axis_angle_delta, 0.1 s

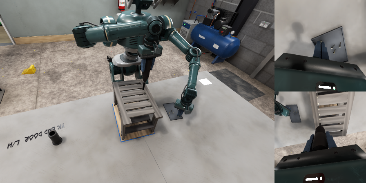R 423 -113 357, 1 0 -100, 0 -100 0, 37. L 564 132 15, 1 0 -100, -74 -67 -1, 2. Base. Camera 914 -435 735, -63 36 -69, 41 90 10

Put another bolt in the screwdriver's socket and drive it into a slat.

right position: 0.0 0.0 -0.1; rotation: -0.02 0.99 0.15 0.3; gripper: 0.0
left position: 0.0 0.0 0.2; rotation: 0.75 0.66 -0.04 0.1; gripper: 0.0
base: 0.0 0.0 0.0
